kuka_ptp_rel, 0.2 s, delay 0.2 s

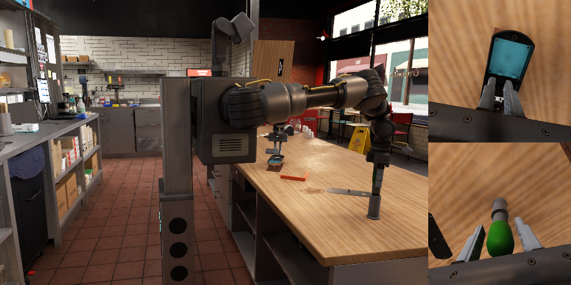R joints 100 1 -122 58 -67 25 0, 641 -109 906, 0 0 -100, -52 -86 0, 54. L joints 91 49 -118 43 -72 19 145, 552 621 857, 0 0 -100, -85 53 0, 16. Torso joints 722. Base. Camera -178 -1043 1272, 19 96 -19, 98 -19 0

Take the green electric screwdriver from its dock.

R: PTP_REL {A1 -0.04, A2 -0.07, A3 -0.07, A4 -0.14, A5 0.00, A6 0.09, A7 -0.07}
R: GRIP(13.6)
L: PTP_REL {A1 0.03, A2 0.02, A3 0.02, A4 0.08, A5 -0.02, A6 -0.05, A7 0.04}
